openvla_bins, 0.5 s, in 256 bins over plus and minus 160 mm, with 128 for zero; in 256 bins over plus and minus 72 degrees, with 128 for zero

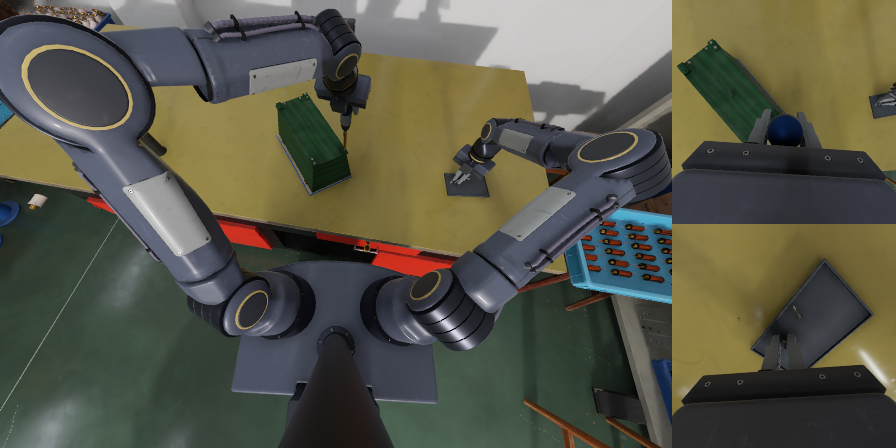R 449 -165 822, 0 39 92, 66 69 -29, 9. L 29 -298 574, 15 -9 99, 95 28 -12, 35. Base. Camera 1468, 0 -39 -92

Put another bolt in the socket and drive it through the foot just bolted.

128 128 128 128 128 128 23 128 129 131 128 128 128 0 128 128 128
